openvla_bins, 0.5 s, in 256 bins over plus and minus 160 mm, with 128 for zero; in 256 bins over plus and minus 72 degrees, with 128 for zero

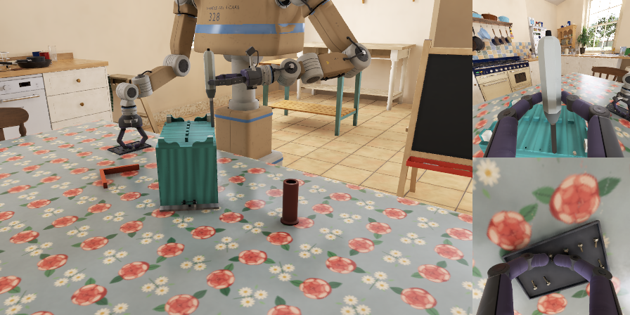R -421 -34 1596, 1 94 33, -93 14 -35, 7, tips 0 -12 129, 0 11 130. L -71 -225 1154, -98 14 -16, -20 -32 93, 23, tips 0 21 145, 0 -19 146. Base. Camera 494, -1 -94 -33

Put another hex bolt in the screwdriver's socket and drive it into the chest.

127 127 127 128 128 128 0 128 134 129 128 123 129 128 128 128 128 128 128 17 128 128 128 128 128 128 128 128 128
